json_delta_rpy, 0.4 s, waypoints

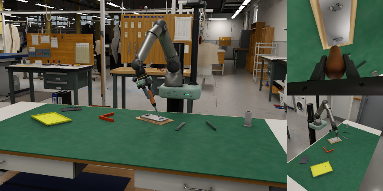R 527 -81 168, 6 43 -90, -87 46 16, 34. Base. Camera 2296 301 532, -95 -23 -20, -24 97 1

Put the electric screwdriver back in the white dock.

{"arm": {"position": {"x": -10.7, "y": 134.3, "z": 43.9}, "rotation": {"roll": -6.0, "pitch": 0.8, "yaw": -0.2}, "grip": 0.22}}
